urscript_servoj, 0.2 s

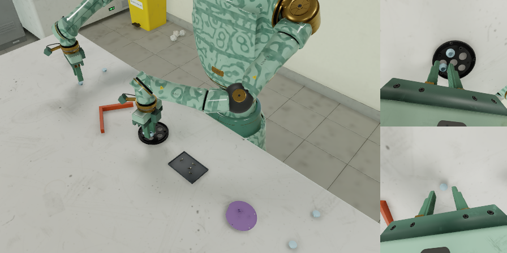R joints 67 64 -71 79 106 -92 56, 500 -465 808, 0 0 -100, -24 -97 0, 40. L joints 64 3 -67 72 89 -117 23, 503 -10 795, 0 -1 -100, -97 -24 1, 21. Torso joints 288. Camera 989 649 1630, -51 -49 -71, -69 72 0
servoj([1.1669, 1.1085, -1.2384, 1.3836, 1.8448, -1.6118, 0.9796]) # right
rq_move(161) # right
servoj([1.1197, 0.0440, -1.1767, 1.2515, 1.5605, -2.0452, 0.4088]) # left
rq_move(206) # left
set_torso([0.288])

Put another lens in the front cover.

servoj([1.1167, 0.0413, -1.1770, 1.2430, 1.5519, -2.0366, 0.3996]) # left
rq_move(212) # left
